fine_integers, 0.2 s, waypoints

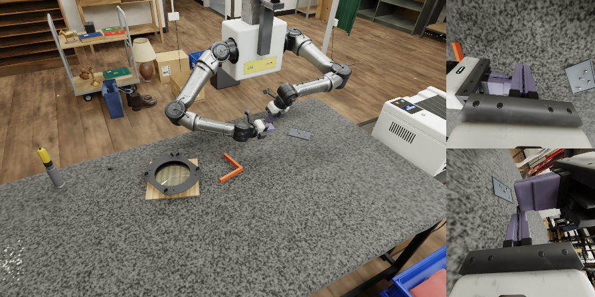R 413 -130 127, -4 98 -19, 33 20 92, 1. L 377 -109 152, -32 -19 -93, -4 98 -19, 1. Base. Camera 1309 -844 942, -68 34 -65, 45 89 0
41266,-12990,12725,-3412,-22280,-18190,93,37735,-10894,15165,80,-28025,2745,118,0,0,0

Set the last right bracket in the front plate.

41262,-12991,12711,-3398,-22287,-18181,0,37739,-10891,15174,76,-28025,2744,508,-5,-1,1
